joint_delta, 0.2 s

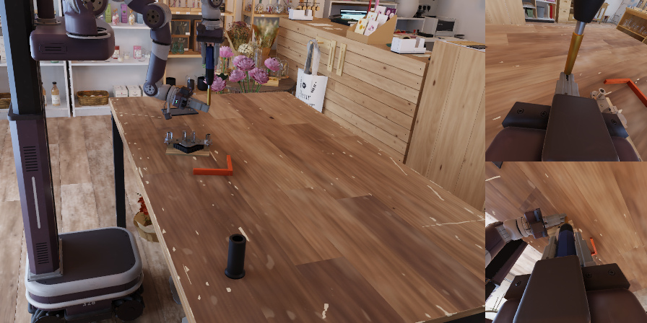R joints -15 33 24 82 2 38 -47, 497 -70 1071, 3 3 -100, 87 -50 1, 35. L joints -31 85 24 82 0 -87 0, 489 -66 888, 83 -50 -25, -51 -86 0, 3. Torso joints 866. Base. Camera -26 -1707 1426, 35 84 -40, 93 -36 7

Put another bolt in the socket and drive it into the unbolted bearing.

R502502499498507504492489 L499503500496502494499521 B500500500
